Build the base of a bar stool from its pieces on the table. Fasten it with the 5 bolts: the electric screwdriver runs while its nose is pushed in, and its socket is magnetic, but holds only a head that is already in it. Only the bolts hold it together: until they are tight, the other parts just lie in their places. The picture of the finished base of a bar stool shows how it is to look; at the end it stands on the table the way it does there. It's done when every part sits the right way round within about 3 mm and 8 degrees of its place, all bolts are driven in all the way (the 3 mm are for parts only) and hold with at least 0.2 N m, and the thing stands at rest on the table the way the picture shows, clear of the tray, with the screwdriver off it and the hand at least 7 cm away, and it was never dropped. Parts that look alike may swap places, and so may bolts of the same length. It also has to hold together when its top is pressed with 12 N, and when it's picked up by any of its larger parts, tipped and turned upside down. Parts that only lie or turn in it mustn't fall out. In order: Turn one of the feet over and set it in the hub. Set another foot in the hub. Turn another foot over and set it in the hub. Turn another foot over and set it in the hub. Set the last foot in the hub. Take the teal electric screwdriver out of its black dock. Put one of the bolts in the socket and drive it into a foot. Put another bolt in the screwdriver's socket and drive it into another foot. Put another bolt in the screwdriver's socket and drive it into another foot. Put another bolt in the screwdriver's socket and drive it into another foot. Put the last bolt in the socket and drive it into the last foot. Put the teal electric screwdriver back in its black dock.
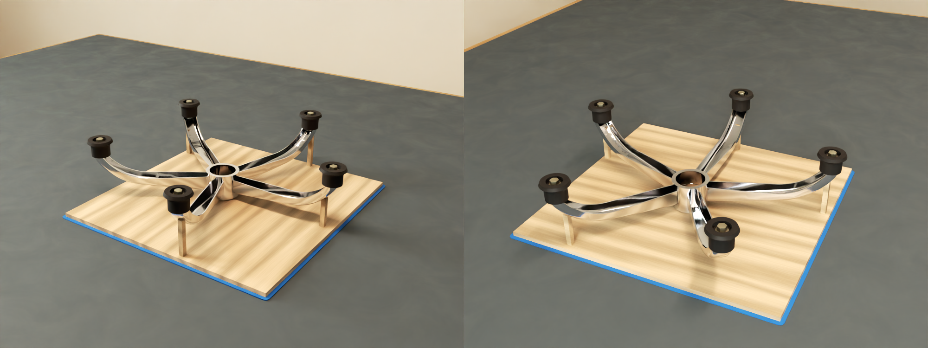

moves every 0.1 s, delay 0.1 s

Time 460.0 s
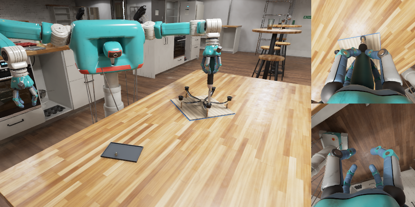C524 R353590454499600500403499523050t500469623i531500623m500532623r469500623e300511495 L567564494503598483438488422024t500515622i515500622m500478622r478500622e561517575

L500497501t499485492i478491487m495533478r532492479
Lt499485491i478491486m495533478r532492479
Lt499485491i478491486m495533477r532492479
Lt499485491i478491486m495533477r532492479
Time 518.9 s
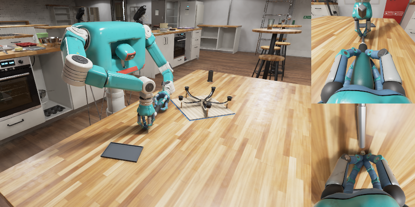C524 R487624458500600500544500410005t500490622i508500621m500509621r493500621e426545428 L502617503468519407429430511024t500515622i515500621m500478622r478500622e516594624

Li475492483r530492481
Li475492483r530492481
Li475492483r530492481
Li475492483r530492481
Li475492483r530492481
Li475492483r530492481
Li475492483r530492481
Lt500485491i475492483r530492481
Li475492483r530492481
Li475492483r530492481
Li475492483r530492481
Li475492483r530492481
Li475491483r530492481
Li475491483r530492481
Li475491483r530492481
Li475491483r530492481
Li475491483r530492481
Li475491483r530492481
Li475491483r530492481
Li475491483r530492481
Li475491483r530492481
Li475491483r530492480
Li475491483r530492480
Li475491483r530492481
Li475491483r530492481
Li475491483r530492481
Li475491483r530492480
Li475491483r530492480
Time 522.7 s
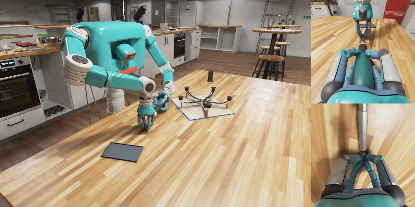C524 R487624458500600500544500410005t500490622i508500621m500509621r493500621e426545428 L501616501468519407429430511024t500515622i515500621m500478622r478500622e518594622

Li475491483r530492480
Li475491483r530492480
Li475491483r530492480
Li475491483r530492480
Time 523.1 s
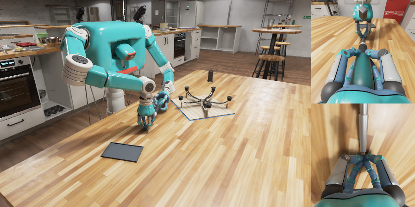C524 R487624458500600500544500410005t500490622i508500621m500509621r493500621e426545428 L501616501468519407429431511024t500515622i515500621m500478622r478500622e518594622

Li475491483r530492480
Li475491483r530492480
Li475491483r530492480
Li475491483r530492480
Li475491483r530492480
Li475491483r530492480
Li475491483r530492480
Li475491483r530492480
L499498499i475491483r530492480
L498499497i475491483r530492480
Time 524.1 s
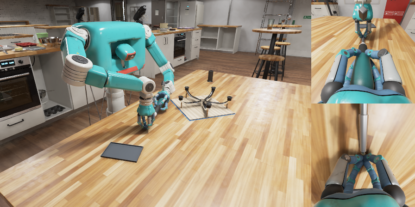C524 R487624458500600500544500410005t500490622i508500621m500509621r493500621e426545428 L501616501468519407429431511024t500515622i515500621m500478622r478500622e518594622

L497499495i475491483r530492480
L497498494i475491483r530492480
L498498495i475491483r530492480
L498498496i475491484r530492481
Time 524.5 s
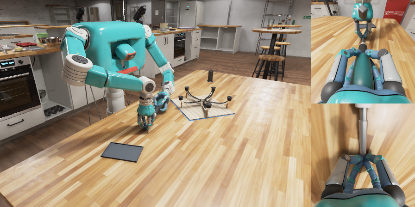C524 R487624458500600500544500410004t500491621i508500621m500509621r493500621e426545428 L501616499468519407429431511024t500515622i515500621m500478622r478500622e518594620

L498498495i475491483r530492480
L497498495i475491483r530492480
L497498495i475491483m500533477r530492480
L497498495i475491483r530492480
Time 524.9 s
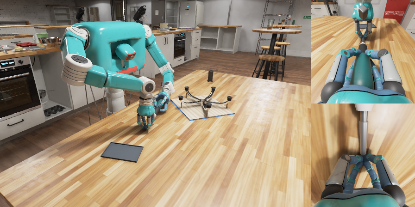C524 R486624458499600500544500410004t500492621i508500621m500509621r493500621e426545427 L500616498468519407429431511024t500515622i515500621m500478622r479500622e518594619

L498498495i475491484r530492481
R500499503 L499498496i475491483m500533478r530492480
Li475491483r530492480
Li475491483r530492480
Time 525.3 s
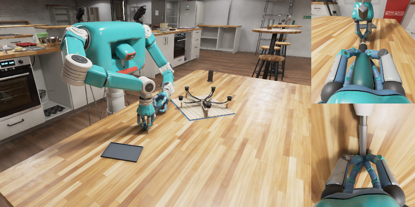C524 R486624458499600500544500410003t500492621i507500621m500509621r493500621e426545427 L500616497467519407429430511024t500515622i515500621m500478622r478500622e517594618

L499497500i475491484r530492481
Rr501500499 L500497503i475491483r530491480
Rt500497501i502500500m500501500r498500500 L501498504i475491483r530491480
Rt500492502i508500501m500507501r492500501 L501497505i475491484m500532479r530491481
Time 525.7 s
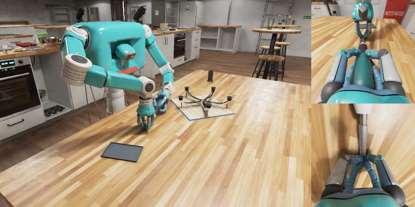C524 R486624458500600500544500410004t500492621i507500621m500509621r492500621e426545427 L500616498467519407429430511024t500515622i515500622m500478622r478500622e517594619

Rt500489502i512500502m500510502r489500502 L501496506i475491484r530491481
Rt500490502i511500502m500510502r490500502 L502495507i475491484r530491481
Rm500506501 L503494510i475491483r530491480
Rt500498500 L504492513i475491483r530491480
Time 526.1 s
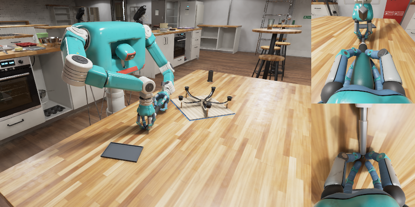C524 R487624459500600500544500410021t500482623i517500623m500517623r483500623e426545428 L501616500468519407429431511024t500515622i515500622m500478622r478500622e518594621

Rt500499500m500502500r498500500 L503493513i475491483r530491480
Rm500501500r498500500 L502494510i475491483r530491480
L501495505i475491483r530491480
Rr499500500 Li475491483r530491480
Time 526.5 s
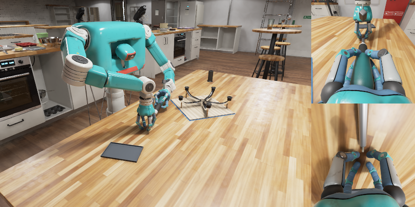C524 R487624459500600500544500410026t500480623i520500623m500520623r481500623e426545428 L503614505468519407429431510024t500515622i515500622m500478622r478500622e519592626

Li475491483r530491480
Li475491483r530491480
Li475491483r530491480
Li475491483r530491480
Li475491483r530491480
Li475491483r530491480
Li475491483r530491480
Li475491483r530491480
Li475491483r530491480
Li475491483r530491480
Li475491483r530491480
Li475491483r530491480
Li475491483r530491480
Li475491483r530491480
Li475491483r530491480
Li475491483r530491480
Li475491483r530491480
Li475491483r530491480
Li475491483r530491480
Li475491483r530491480
Li475491483r530491480
Li475491483r530491480
Ri500500501 Li475491483r530491480
Li475491483r530491480
Li475491483r530491480
Li475491483r530491480
Li475491483r530491480
Li475491483r530491480
Ri501500500 Li475491483r530491480
Li475491483r530491480
Li475491483r530491480
Li475491483r530491480
Li475491483r530491480
Li475491483r530491480
Li475491483r530491480
Li475491483r530491480
Li475491483r530491480
Ri501500500 Li475491483r530491480
Li475491483r530491480
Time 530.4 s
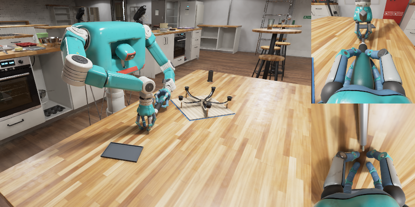C524 R487624458500600500544500410026t500480623i520500623m500520623r480500623e426545428 L503613505468519407429431511024t500515622i514500622m500478622r478500622e520592626

Li475491483r530491480
Li475491483r530491480
Li475491483m500533478r530491480
Li475491483r530491480
Li475491483r530491480
Li475491484m500532479r530491481
Li475491484r530491481
Li476491483r530491480
Li476491483m500533478r530491480
R499496499 L500495503i476491483r530491480
R498492497500502500500 L501492507i476491483r530491480
R494485492500506500500i499500500 L505486514i476491484m500532479r530491481
R489479488500512500500t500497500i502500500m500503500r498500500 L510481520501500500500i476491484r531491481
R482475484500519500500t500489500i511500500m500511500r489500500 L515476526502499501500i476491483r531491480
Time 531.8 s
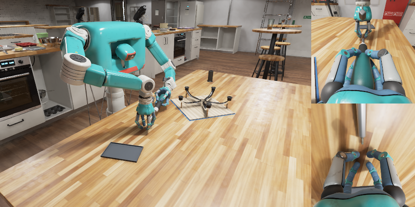C524 R485621457500600500540500408026t500480623i520500623m500520623r480500623e424543426 L504611508468519407429431511024t500515622i514500622m500478622r478500622e521590630

R477472480500524500500t500489500m500512500r489500500 L519472531504498502500i476491483m500533478r531491480
R472472478500528500500 L522471535506498503500i476491483r531491480
R471473478500530500500i505500500m500505500r495500500 L523471535508497503500i476491483r530491480
R470475479500530500500 L525472536509496504500i476491484m500532479r530491481
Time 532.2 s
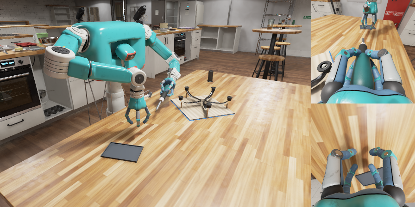C524 R476610448500600500506500400047t500469623i529500623m500530623r470500623e412536422 L512600521469524408431428504024t500515622i514500622m500478622r478500622e531577642

R468476480500530501500 L526474536509496504500i476491484r531491481
R467477481500531501500 L526475536509495503500i476491483r531491480
R467478480500531500500 L527475535510495503500i476491483m500533478r531491480
R468479479500531500500 L528475535510495503500i476491483r530491480
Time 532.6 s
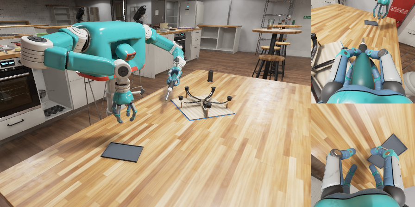C524 R462600439500600500460500408050t500469623i532500623m500532623r468500623e395527420 L524590538474536410435425489024t500515622i514500622m500478622r478500622e535558657

R470480480500532500500 L529475536509494502500i476491483r530491480
R471482481500531500500 L530475537509493502500i476491484m500532479r530491481
R471484483500530500500 L531475539509493502500i476491484r530491481
R475489485500527501500 L531476539510492502500i476491483r530491480e487453518
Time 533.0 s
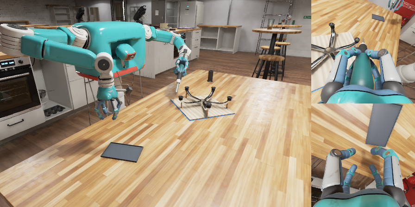C524 R449592430500600500422500437050t500469623i532500623m500532623r468500623e380518423 L537580554480549415440426471024t500515622i514500622m500478622r478500622e533539669

R480494487500522501500 L532478538510492502500i476491483m500533478r531491480
R487498491500515500500 L534479537510491502500i476491483r531491480
R492500495500509500500 L534480537510491502500i476491483r530491480
L533480538510490502500i476491484r530491481
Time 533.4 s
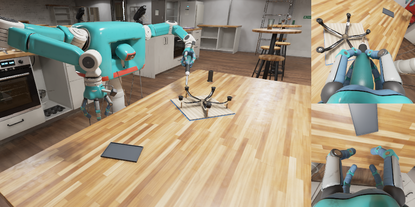C524 R440589424500600500406500467050t500469623i532500623m500532623r468500623e372513426 L552571571489561422447430453024t500515622i514500622m500478622r478500622e526520675

L531479538511489502500i476491484r530491481
R500498500499500500500 L531480538511489502500i476491483r531491480
L532482539511489502500i476491483r531491480
L533485539511488502500i476491483r530491480
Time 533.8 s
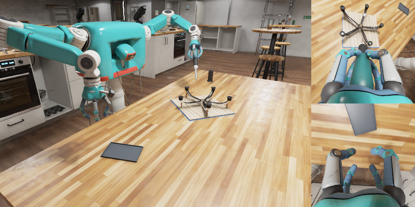C524 R440590424500600500405500470050t500469623i532500623m500532623r468500623e371512427 L566564588498573431458437434023t500515622i514500622m500478622r478500622e520502675

L533485537511487502500i476491483r530491480
L533484536511486502500i476491483r530491480
L532484537512484502500i476491483r530491480
L532485537513483503500i476491483r531491480
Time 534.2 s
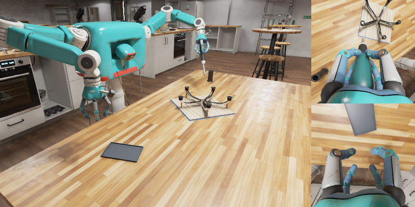C524 R440589424500600500405499470050t500469623i532500623m500532623r468500623e372512427 L581558605508583445475449418023t500515622i514500622m500478622r478500622e519497673

L532487538513481503500i476491483r531491480e515537505
L533490538514478504500i476491483r531491480e520537498
L533491536515477504500i476491484r530491481
L530494530515477504500i476491484m499532479r530491481
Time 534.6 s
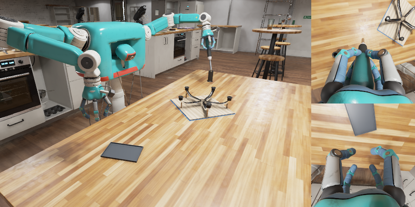C524 R440589424500600500405499470050t500469623i532500623m500532623r468500623e371513427 L596554622515593467503466406023t500515622i514500622m500478622r479500622e524510674

R499499500 L525498526513479504500i476491483r530491480
L517500518509484503500i476491483m499533478r531491480
L510500510506490502500i476491484r530491481
L505499504504496501500i476491484r530491481
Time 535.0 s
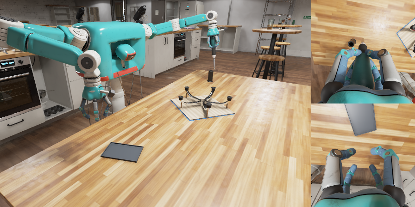C524 R440590424500600500405499470050t500469623i532500623m500532623r468500623e371513427 L607553635516598489534484407023t500515622i514500622m500478622r479500622e534518668

Li476491484r530491480
Li476491484r530491481
L499497500500500499500i476491484r530491481
Li476491484r530491481
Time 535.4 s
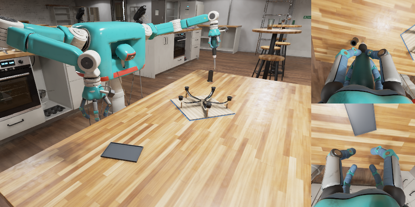C524 R440590424500600500405499470050t500469623i532500623m500532623r468500623e371513427 L609554636515599493538488408023t500515622i514500622m500478622r479500622e536519666

Li476491484r531491481
Li476491484r531491481
Li476491484m499533478r531491481 B496500500
Li476491484m499533478r531491480 B483500500
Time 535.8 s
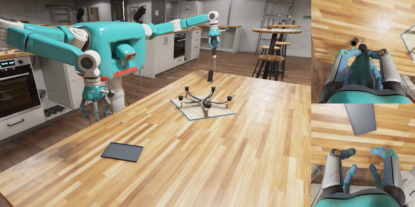C524 R440590424499600500405499470050t500469623i532500623m500532623r468500623e371513427 L609554636516599493538488408023t500515622i514500622m500478622r479500622e535519666

Li476491484m499533478r531491480 B468500500
Li476491484m499533478r531491480 B460500500
Li476491484m499533478r530491480 B461500500
Li476491484m499533478r531491480 B470500500
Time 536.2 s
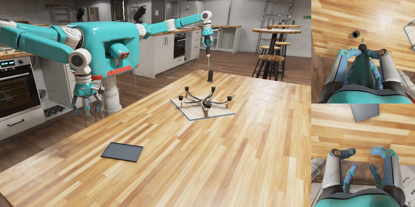C524 R427589432500600499405500470050t500469623i532500623m500532623r468500623e361512434 L596553644516598493538488408023t500515622i514500622m500478622r479500622e525519673

Li476491484m499533478r531491480 B484500500
R500499498 L502499497i476491484m499533478r531491480 B495500495
R494499498501501500500 L504498490500501500500i476491484m499533478r531491480 B499500485
R485499499500503500500 L507497480500503500500i476491484m499533478r531491480 B499500471
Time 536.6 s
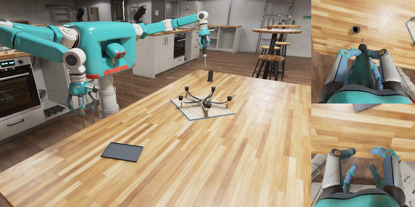C524 R422589435500600500404500471050t500469623i532500623m500532623r468500623e354512438 L593554645516599493537488408023t500515622i514500622m500478622r479500622e519519677

R475498500500505500500 L507495472500505500500i476491484m499533478r531491480 B499499460
R473498500500505500500 L507496468500505500500i476491484m499533478r531491480 B500498451
R476499499500505500500 L506498467500504500500i476491484m499533478r530491480 B500497442
R478500501500504500500 L504498469500504500500i476491484m499533478r530491480 B500496433
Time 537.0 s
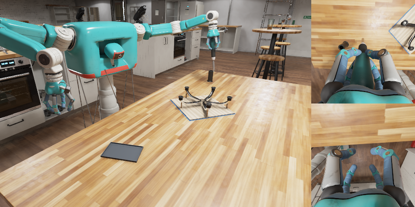C524 R395589436500600500401499490050t500469623i532500623m500532623r468500623e334508451 L603554610514599490519488403023t500515622i514500622m500478622r479500622e535522657

R480498503500504500500 L501497474500504500500i476491484m499533478r530491480 B500494429
R484498502 L498497479500503500500i476491484m499533478r530491480 B500492427
R488499500500502500500 L496497485500502499500i476491484m499533478r530491480 B500490425
R490499500 L495497490i476491484m499533478r530491480 B500488425
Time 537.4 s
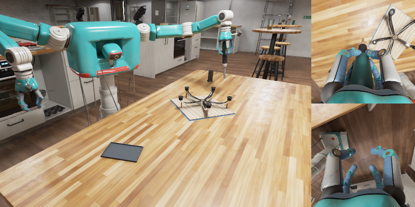C524 R360589447499600500401499516050t500469623i532500623m500532623r468500623e308503477 L606554559510599487492488401023t500515622i514500622m500478622r479500622e553524621

R493498499 L495498496i476491484m499533478r530491481 B500485428
R497499497 L496498501i476491484m499533478r530491480 B501483431
R499499497500499500500 L497497505i476491484m499533478r530491481 B502481433
R502499494500498500500 L498497508500499500500i476491484m499533478r530491480 B503479444
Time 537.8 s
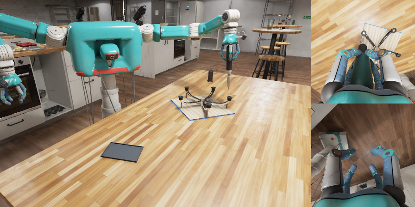C524 R333589462499600500407499538050t500469623i532500623m500532623r468500623e291502505 L598554518508598485471488405023t500515622i514500622m500478622r479500622e561524591

R508499489500497500500 L502497518500497500500i476491484m499533478r530491480 B503477457
R513498485500496500500 L506497528500495500500i476491484m499533478r530491481 B502476470
R516498484500495500500 L509497533500494500500t500485491i476491484m499533478r530491480 B502474482
R516498485500495500500 L508497533500495500500i476491483m499532478r530491480 B502474488
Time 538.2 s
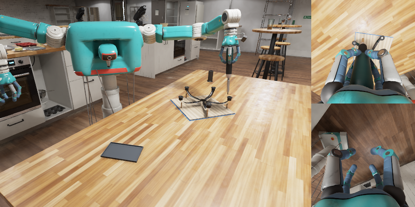C524 R325590467500600500410500544050t500469623i532500623m500532623r468500623e284505519 L593554505507599485465488407023t500515622i514500622m500479622r479500622e565523578

R513498487500495500500 L506496527500496500500i476491483m499532478r530491480
R512498489500496500500e505506485 L506497523500496501500i476491484r530491481
R509498492 L505497517i476491484m499533478r530491480
R505498496499499500500 L502497510500499500500i476491484m499533478r530491480
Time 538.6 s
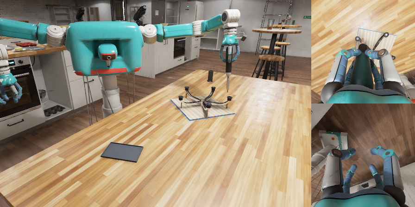C524 R329589462500600500408499540050t500469623i532500623m500532623r468500623e285510514 L595554513507599485469488406023t500515622i514500622m500478622r479500622e566519586

R501499499500499500500 L500497504i476491484m499533478r530491480
Li476491484r530491481
R500498500 L500497502i476491484r530491481
Li476491484r530491481
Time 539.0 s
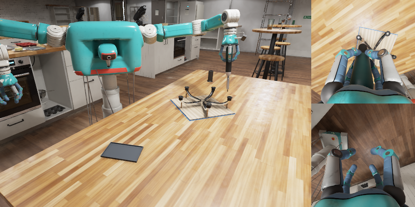C524 R330590461499600501408499539050t500469623i532500623m500532623r468500623e285510512 L596554514507599485469488406023t500515622i514500622m500479622r479500622e566518588

Li476491484r530491481
Li476491484r530491481 B500500500
Li476491484r530491481
L501498502i476491484r530491481
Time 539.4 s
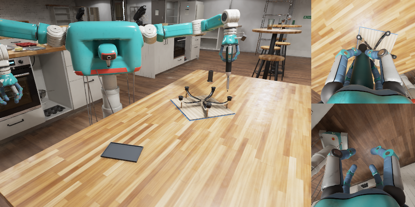C524 R330589461500600501408499539050t500469623i532500623m500532623r468500623e285510512 L596554515507599485469488406023t500515622i514500622m500479622r479500622e566518589

L506500503i476491484r530491481
L509501505i476491484r530491481
L510501506i476491484r530491481
L509499505499500499500i476491484r530491481
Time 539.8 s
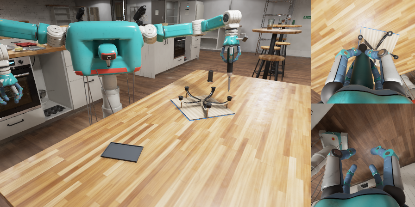C524 R330589461500600501408499539050t500469623i532500623m500532623r468500623e285510512 L599555516507599485469488406023t500515622i514500622m500479622r479500622e566518589

L505498503i476491484r530491481
Li476491484r530491481
Li476491484m499532478r530491481
Li476491484r530491481
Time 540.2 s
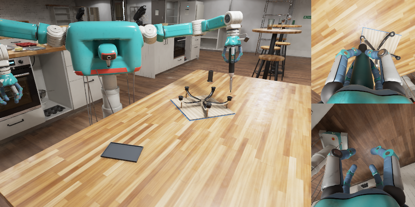C524 R330589461500600501408499539050t500469623i532500623m500532623r468500623e286510512 L601556517508598484469487406023t500515622i514500622m500479622r479500622e566518589

Li476491484m499533478r530491481
Li476491484m499533478r530491481
Li476491484m499533478r530491481
Li476491484m499532478r530491481
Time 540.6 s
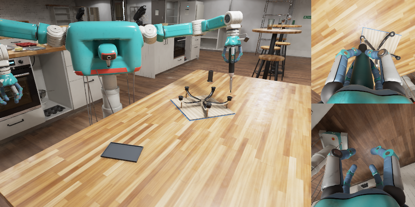C524 R330589461500600501408499539050t500469623i532500623m500532623r468500623e286510512 L601556517508598484469487406023t500515622i514500622m500479622r479500622e566518589

Li476491484m499532478r530491481
Li476491484m499533478r530491481
Li476491484m499533478r530491481
Li476491484m499533478r530491481
Li476491484m499532478r530491481
Li476491484m499532478r530491481
Li476491484m499533478r530491481
L499498501i476491484m499533478r530491481
L499500502i476491484m499533478r530491481
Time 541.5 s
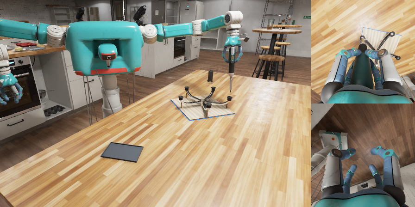C524 R330589461500600501408499539050t500469623i532500623m500532623r468500623e286510512 L601556517508598484469487406023t500515622i514500622m500479622r479500622e566518589

L499502503i476491484m499532478r530491481
L499503503i476491484m499532478r530491481
L499502502i476491484m499533478r530491481
L499502502i476491484m499533478r530491481
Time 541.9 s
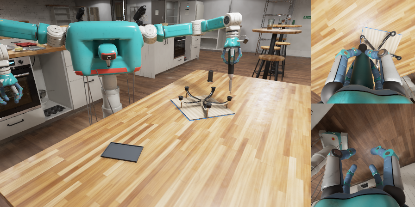C524 R330589461500600501408499539050t500469623i532500623m500532623r468500623e286510512 L600558518508598484469487406023t500515622i514500622m500479622r479500622e566518591

L499502502i476491484m499533478r530491481
L499502502i476491484m499532478r530491481
L499502502i476491484m499532478r530491481
L499502502i476491484m499533478r530491481
